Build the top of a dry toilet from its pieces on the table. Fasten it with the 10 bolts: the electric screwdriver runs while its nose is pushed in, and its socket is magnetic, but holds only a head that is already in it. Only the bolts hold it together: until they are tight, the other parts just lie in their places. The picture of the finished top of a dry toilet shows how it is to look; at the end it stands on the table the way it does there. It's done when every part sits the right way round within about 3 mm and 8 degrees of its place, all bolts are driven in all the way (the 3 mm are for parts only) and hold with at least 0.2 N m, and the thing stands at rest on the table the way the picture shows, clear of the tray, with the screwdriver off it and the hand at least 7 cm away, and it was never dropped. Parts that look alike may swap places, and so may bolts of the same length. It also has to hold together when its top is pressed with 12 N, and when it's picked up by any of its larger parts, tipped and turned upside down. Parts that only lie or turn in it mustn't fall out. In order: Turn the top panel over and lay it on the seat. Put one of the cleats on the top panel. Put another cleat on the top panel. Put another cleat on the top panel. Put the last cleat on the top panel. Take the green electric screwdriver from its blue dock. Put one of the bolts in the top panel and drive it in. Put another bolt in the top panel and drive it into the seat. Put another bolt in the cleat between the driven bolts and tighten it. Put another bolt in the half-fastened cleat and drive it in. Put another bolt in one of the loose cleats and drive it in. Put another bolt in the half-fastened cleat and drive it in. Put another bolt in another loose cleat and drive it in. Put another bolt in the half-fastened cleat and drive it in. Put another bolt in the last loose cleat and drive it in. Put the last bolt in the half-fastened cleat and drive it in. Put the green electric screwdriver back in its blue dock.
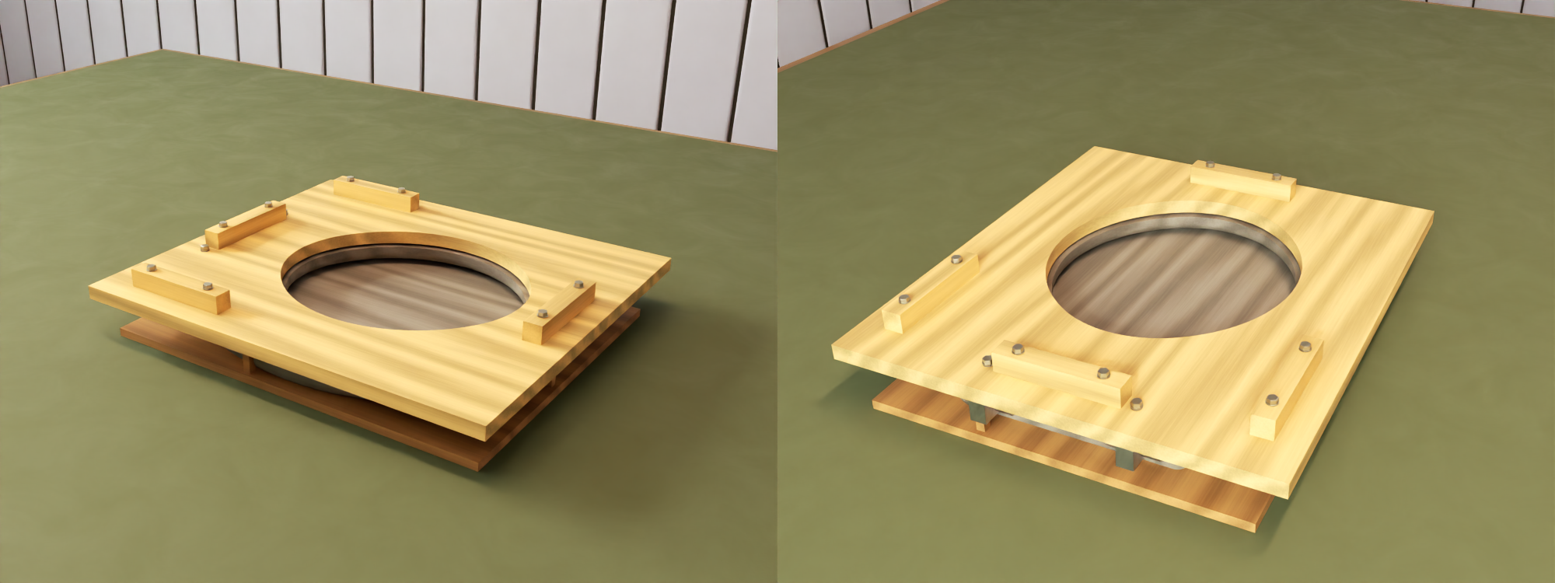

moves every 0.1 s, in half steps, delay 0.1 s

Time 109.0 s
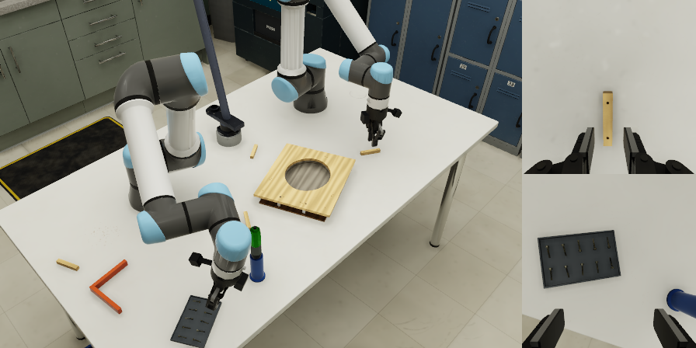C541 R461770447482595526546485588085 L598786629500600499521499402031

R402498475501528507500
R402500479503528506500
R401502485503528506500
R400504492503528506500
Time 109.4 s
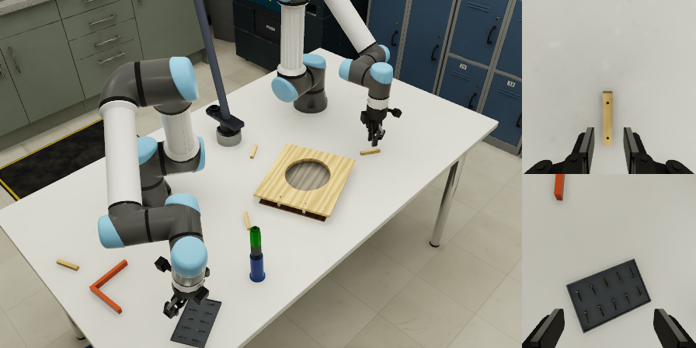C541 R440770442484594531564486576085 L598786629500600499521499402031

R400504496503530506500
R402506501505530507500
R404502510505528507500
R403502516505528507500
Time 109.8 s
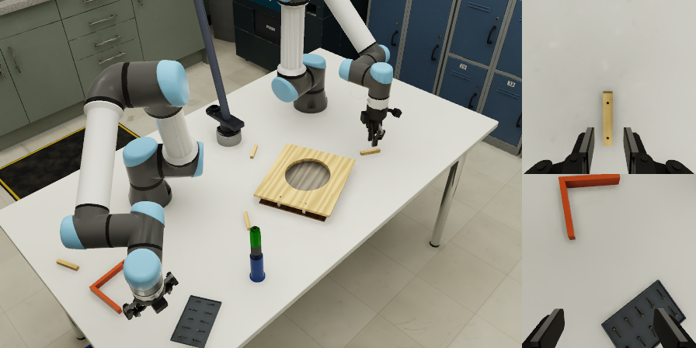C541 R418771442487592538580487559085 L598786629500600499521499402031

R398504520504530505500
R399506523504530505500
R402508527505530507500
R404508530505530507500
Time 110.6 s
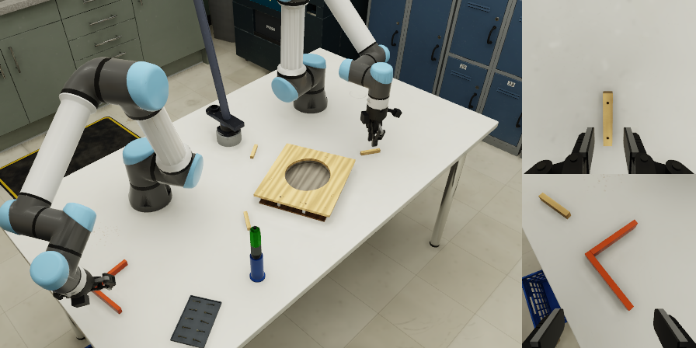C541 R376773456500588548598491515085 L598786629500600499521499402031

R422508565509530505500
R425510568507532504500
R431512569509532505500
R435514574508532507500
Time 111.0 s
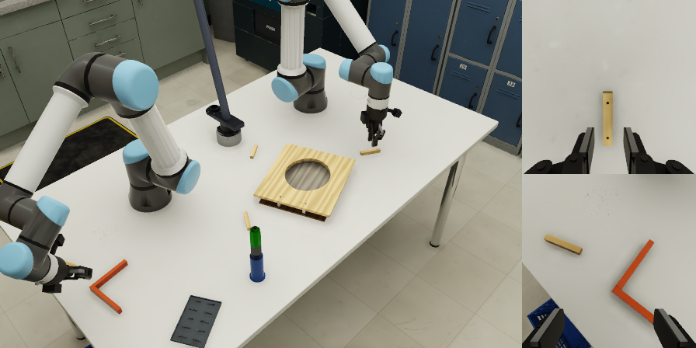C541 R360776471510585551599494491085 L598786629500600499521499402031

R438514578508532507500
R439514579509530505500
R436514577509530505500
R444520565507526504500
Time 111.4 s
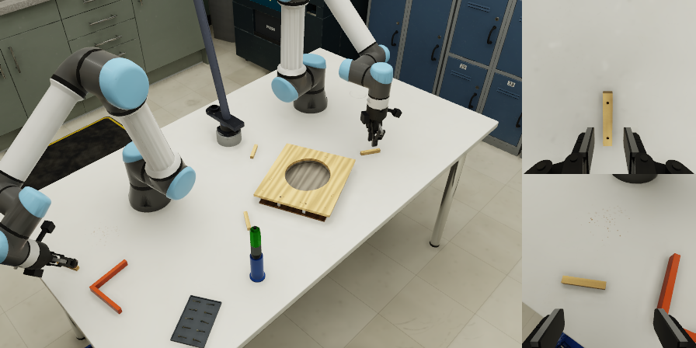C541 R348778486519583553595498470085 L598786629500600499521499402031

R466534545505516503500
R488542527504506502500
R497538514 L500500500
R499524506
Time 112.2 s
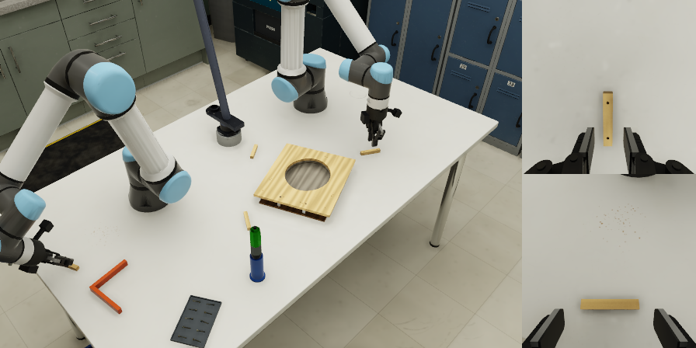C541 R341788495523582553592500460085 L598786629501600499521499402031

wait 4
L500504500500500500493
L498510499
L496520500
L496530500
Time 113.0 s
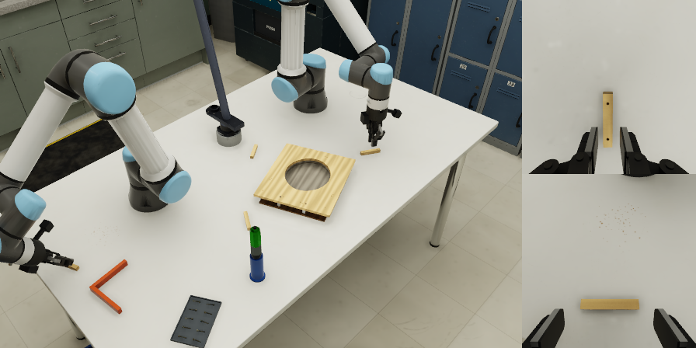C541 R341788495523582553592500460085 L598787629500600499521499402024

L496536503
L496538503
L496532500
L496522498
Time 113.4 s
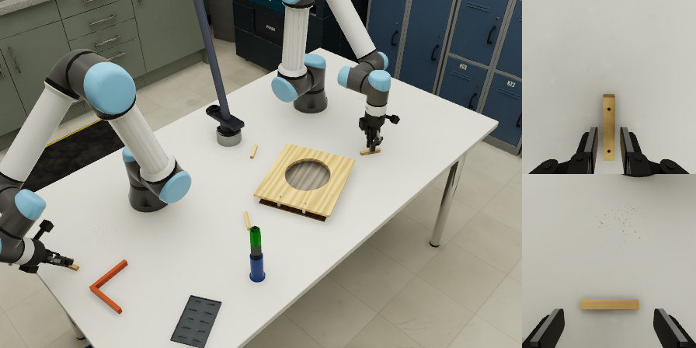C541 R341788495523582553592500460085 L597796629500600499521499402024

L498510499
hold
hold
L500500500500500500476
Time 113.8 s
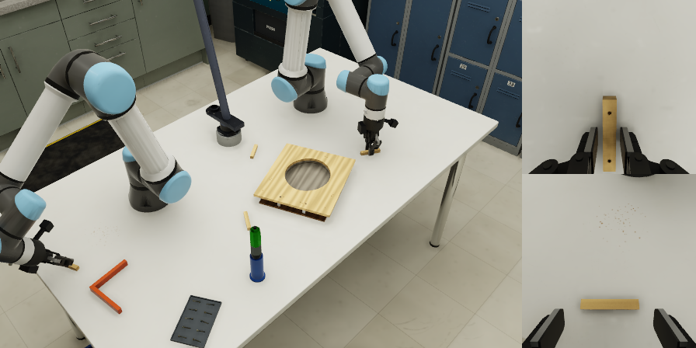C541 R341788495523582553592500460085 L597798629500600499521499402024

hold
hold
L502502501
hold
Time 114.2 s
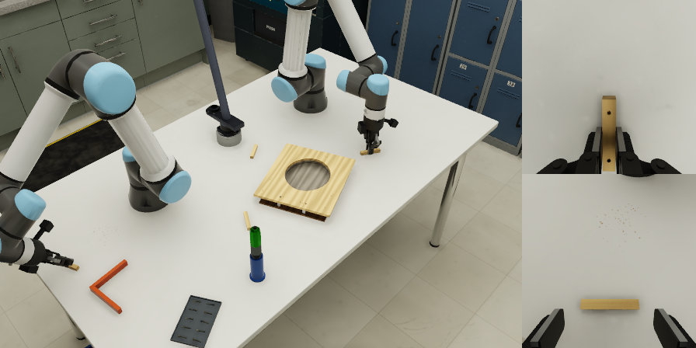C541 R341788495523582553592500460085 L597797629500600499521499402012

hold
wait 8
L500496500
L500484500
L500468500
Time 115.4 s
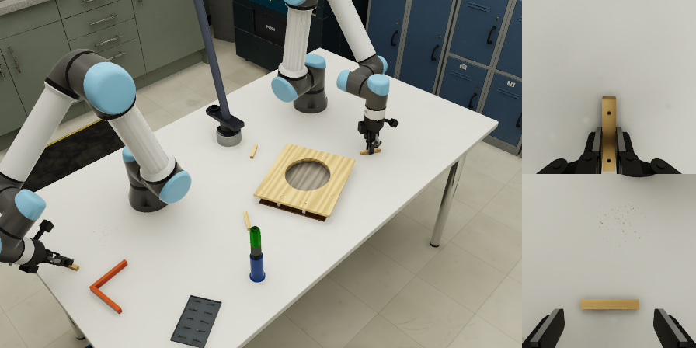C541 R341788495523582553592500460085 L597797629500600499521499402012

L497450501500502500500
L488440498500504500500
L468444492502510501500
L447456485502520501500
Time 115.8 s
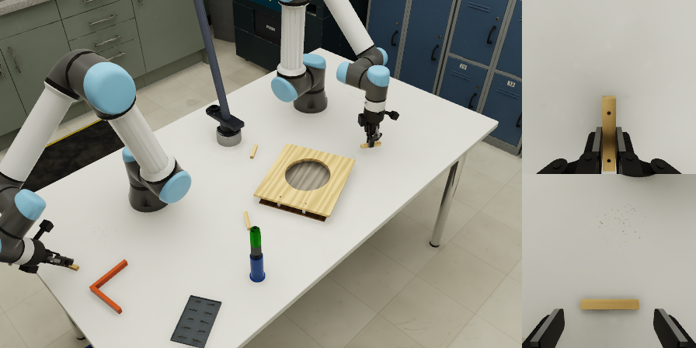C541 R341788495523582553592500460085 L596787629501600499520498402012

L429470475500528500500
L416480471499532502500
L408486473501534503500
L403484473499534502500
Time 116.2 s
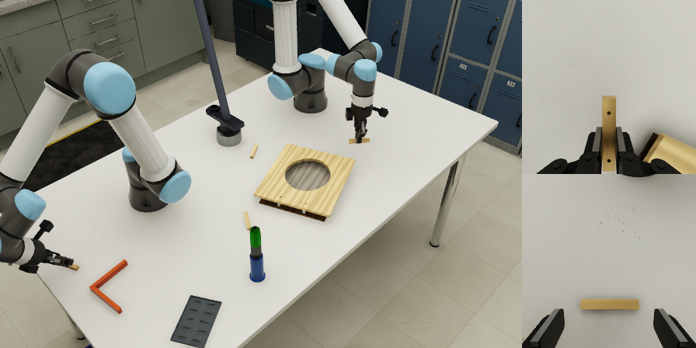C541 R341788495523582553592500460085 L581780624501600499501499400012

L401480474499534502500
L402478475499534502500
L406482477499534502500
L418492479501530503500
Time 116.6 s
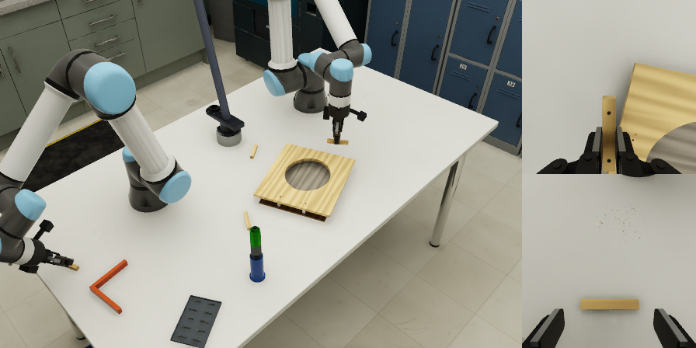C541 R341788495523582553592500460085 L560776619501600499476499403012

L443510483501522503500
L467528489499512502500
L485534494
L496526498
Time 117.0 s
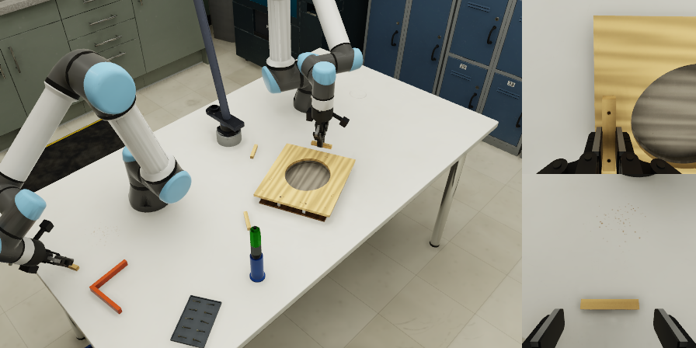C541 R341788495523582553592500460085 L547778615501600499460500408012

L500514500
hold
hold
hold
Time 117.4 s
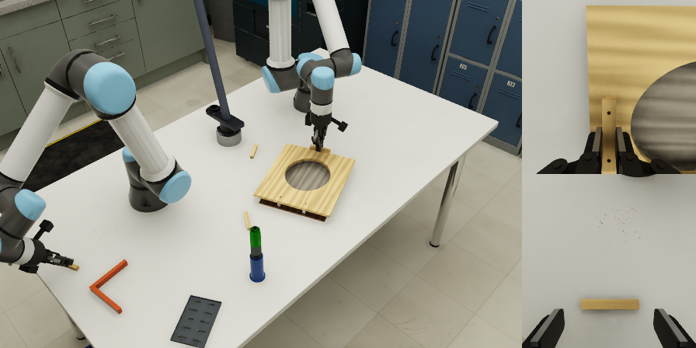C541 R341788495523582553592500460085 L546781615500600499460499408012

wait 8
L499500502502500501500
L496500503
L496500503
hold
hold
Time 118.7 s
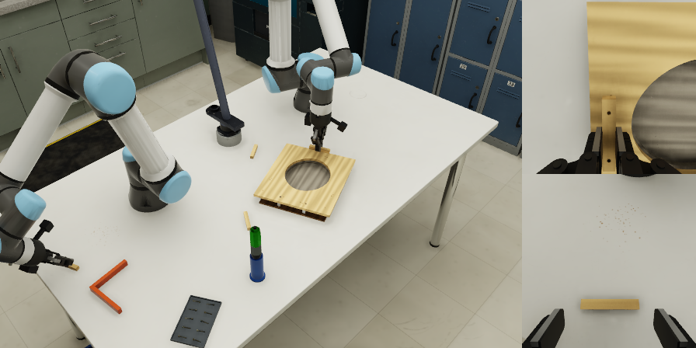C541 R341788495523582553592500460085 L546781615500600500460500408012

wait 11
L497510501
L496520503
L496524503
L497520501
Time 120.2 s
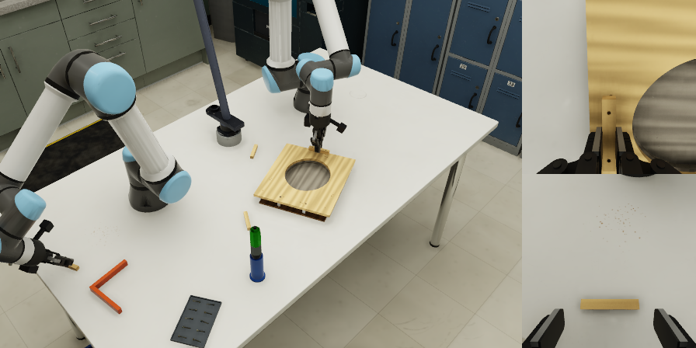C541 R341788495523582553592500460085 L545784616500600500460500408012

L500514500
L502510501
hold
L500502500500500500514
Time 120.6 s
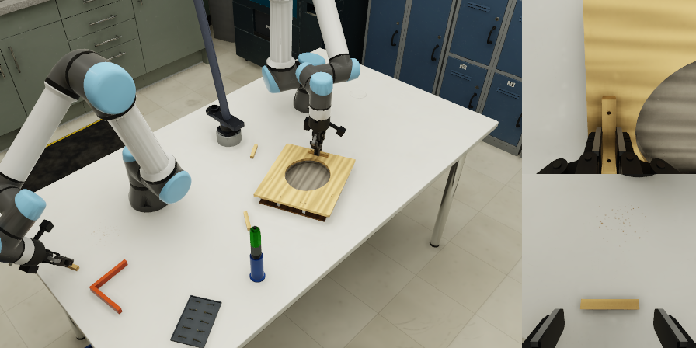C541 R341788495523582553592500460085 L545787616500600499460499408012

L500502500503500499512
hold
L500500500500500500500
hold
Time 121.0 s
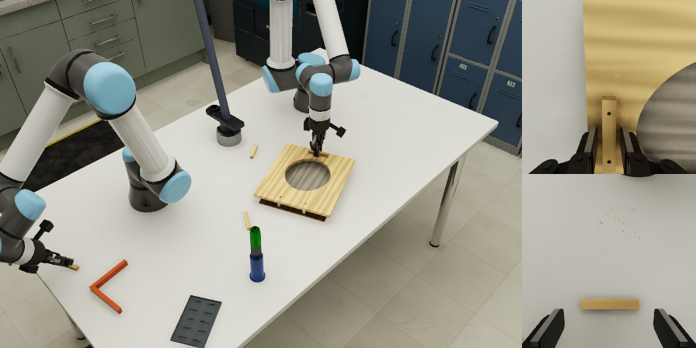C541 R341788495523582553592500460085 L545787616500600501460501408024

L500500500
hold
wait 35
R502504501
R504512502
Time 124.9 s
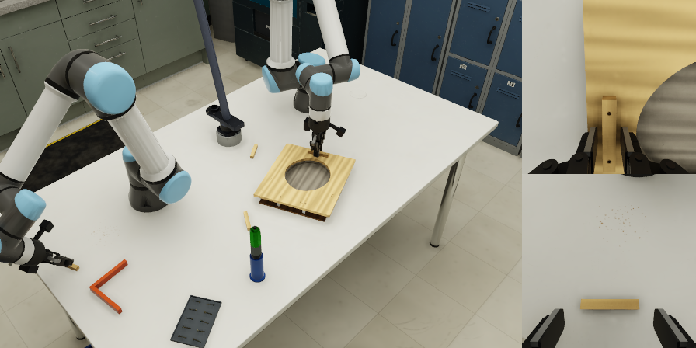C541 R341788495523582553592500460085 L545787616500600500460500408024

R504524505
R505532507
R504536509
R502536508
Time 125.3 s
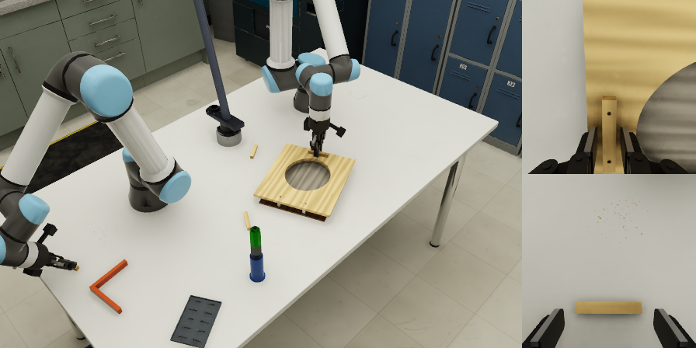C541 R342794496523582553592500460085 L545787616500600500460500408024

R502530505
R499518502
R500510500
hold
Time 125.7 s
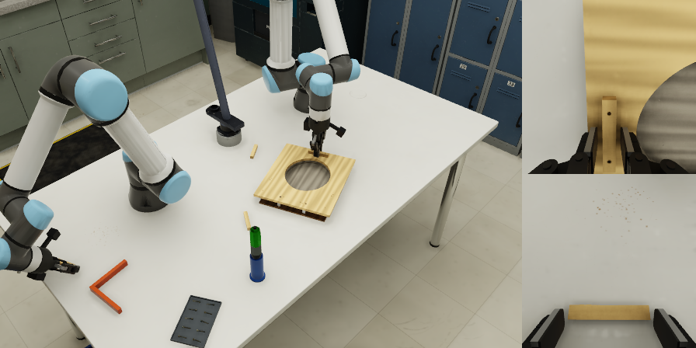C541 R342799497523582553592500460085 L545787616500600500460500408024

hold
R500498500500500500480
hold
hold
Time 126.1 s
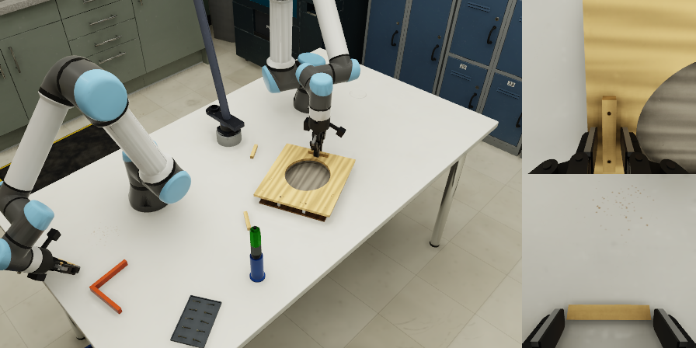C541 R342799497523582553592500460077 L545787616500600500460500408024

hold
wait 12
R500490500 L500490500
R500476500 L498476499
R501458498 L497464496500504500500
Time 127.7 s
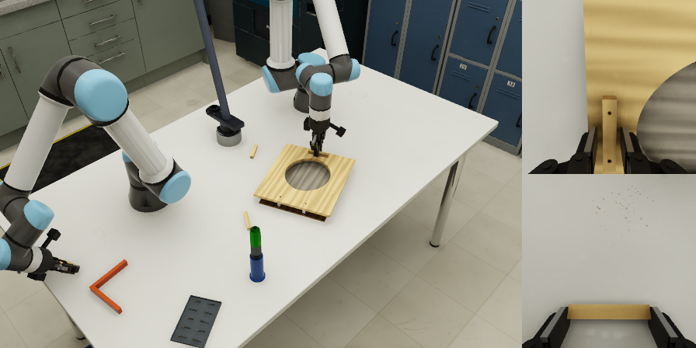C541 R343798497523582553592500460077 L545786616500600500460500408024

R505446498499498497500 L496458495500508500506
R519448503497492494500 L495466497500516500500
R535460510495486488500 L493482496500528500500
R554476518493482483500 L493494496502534501500
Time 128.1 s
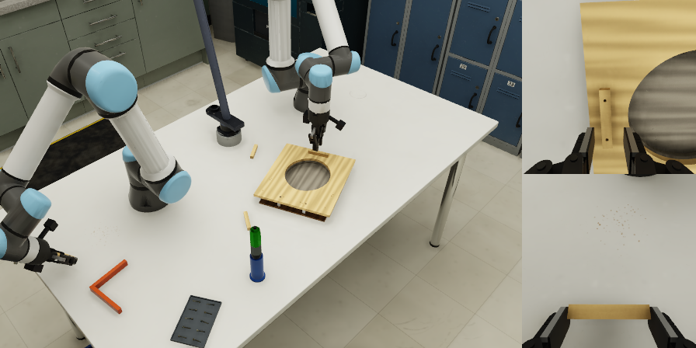C541 R345787498523582552593497464077 L544778615501600500451500413030

R566486524492478477500 L491498495502536501500
R573494525491474475500 L491498495500538500500
R572496523490474476500 L491498495499538502500
R573494521490474476500 L489500494499538502500
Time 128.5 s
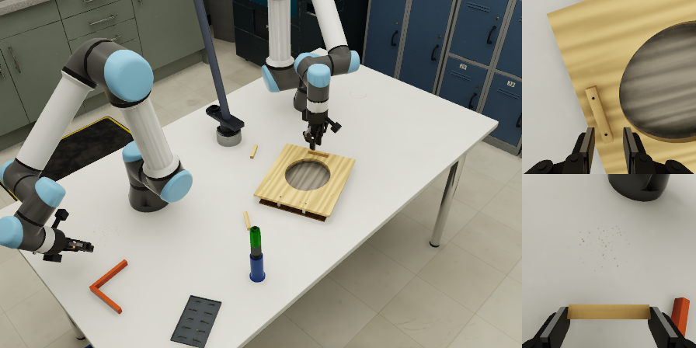C541 R360785503527581552596479482077 L542777614501600500429500430030

R571492520490476476500 L490502493500536500500
R570494522489476474500 L492502493500536500500
R571496525489474474500 L491500495500538500500
R573496525490474476500 L491500495500538500500
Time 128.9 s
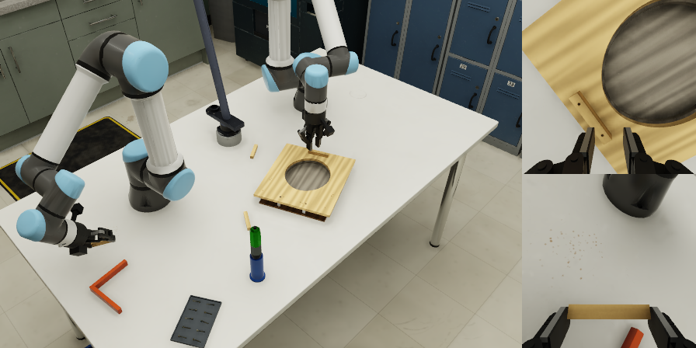C541 R375783508532580551592461503077 L540778613500600500412500452030

R574494524490474476500 L491500495500536500500
R575492525488476475500 L491500495499536502500
R576492523489476474500 L491500495499536502500
R574494522490474476500 L489500494500536500500
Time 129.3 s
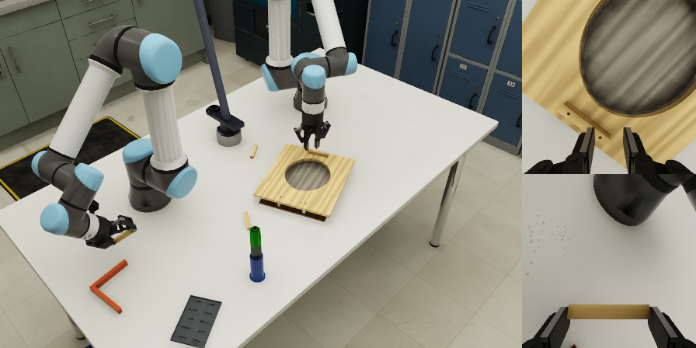C541 R390782513535578551583449521077 L539777612500600500403500475030

R573496521490474476500 L490500493500538500500
R573496521489476474500 L492498493500538500500
R574498522489476474500 L493498496500536500500
R574496524490476476500 L491500495499536502500
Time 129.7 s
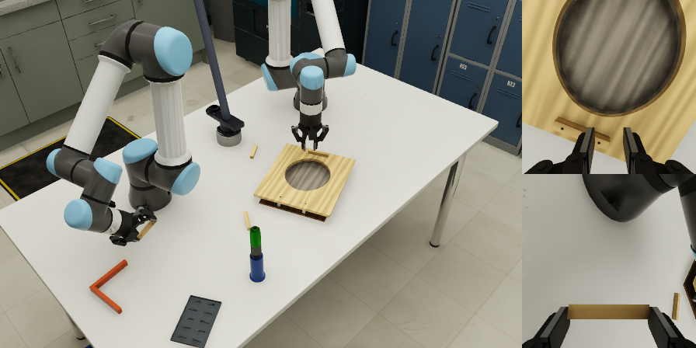C541 R408781518539575553564436543077 L536777610501600500400501507030

R573492525490474476500 L489502494499538502500
R569492524489476474500 L491500495500538500500
R570492522489476474500 L491500495500536500500
R571494520491476475500 L491500495500536500500
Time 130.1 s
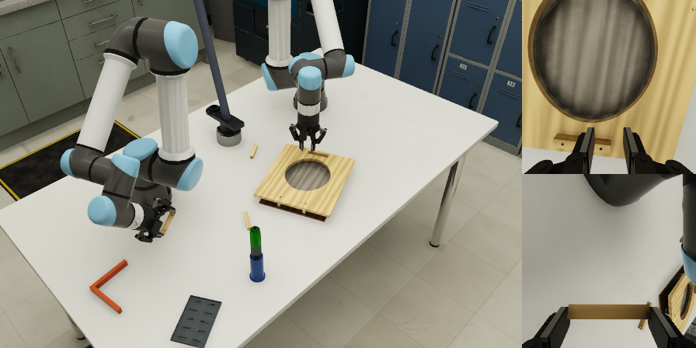C541 R423780524542572555542431559077 L534777609500600499406501535030

R571496520490474476500 L491500495500536500500
R573498521488474475500 L491500495500538500500
R574498519489476474500 L489500494500536500500
R575498520489476474500 L489498494500536500500
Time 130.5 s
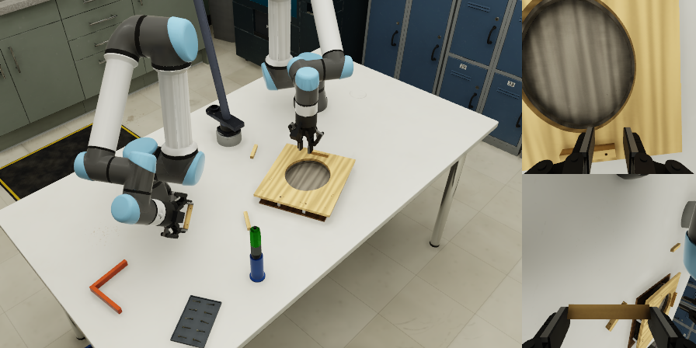C541 R439779528543569559516430570077 L532777608501600500420501559030

R573496521491476475500 L490498497499536502500
R571496520489476474500 L490500497499538502500
R571496520489476474500 L489500494500538500500
R569494519488476475500 L489500494500538500500
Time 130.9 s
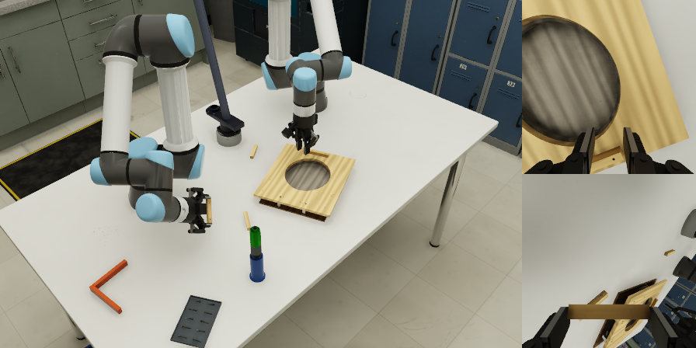C541 R455779533543565562489435575077 L530777607500600499439501579030

R569494519488476475500 L490502497500536500500
R568494521491476475500 L491502495500536500500
R567496523491476475500 L492500493500538500500
R571496520489476474500 L490500493500538500500
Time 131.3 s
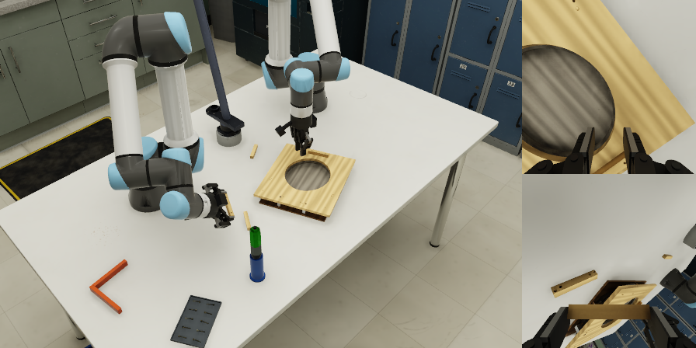C541 R468778538542563565466444576077 L528777606501600499460501592030

R573496521489476474500 L489500494499536502500
R573496521489476474500 L489500494499536502500
R572496523489476474500 L492498493500536500500
R572496523490476476500 L492498493500538500500
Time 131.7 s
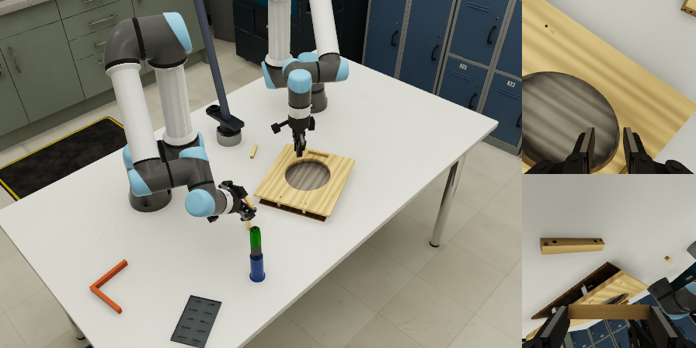C541 R484777543540561568443458571077 L526777605500600499487501599030

R574496519490474476500 L489500494500538500500
R574496519491476475500 L489502494500536500500
R574494519489476474500 L489500494500536500500
R573494521489476474500 L492498493500536500500
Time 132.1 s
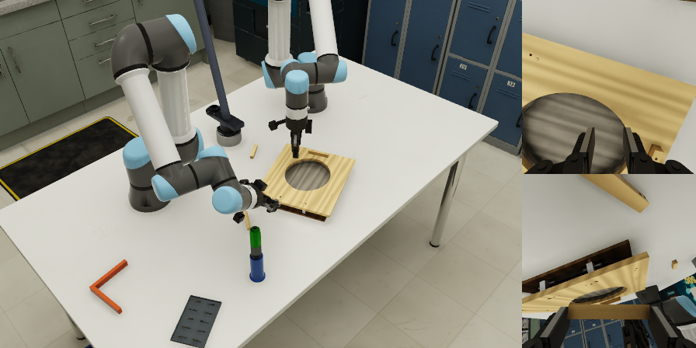C541 R501776549536559572422477558077 L524777603500600499519501598030

R573496521490476476500 L491498495500538500500
R562504520491478479500 L489500494499538502500
R551514516493482480500 L489502494499538502500
R534530509496490486500 L491502495500536500500
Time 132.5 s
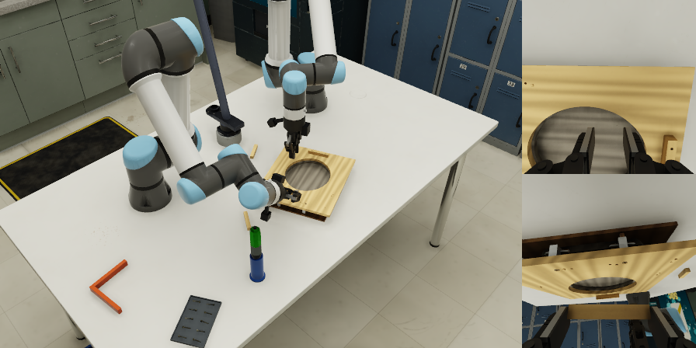C541 R514775553533559574411493545077 L522777602500600499543501590030

R519544503498496495500 L491500495500536500500
R509544500499500497500 L491500495500538500500
R503534499 L492500493500536500500
R501520498 L492498493500536500500
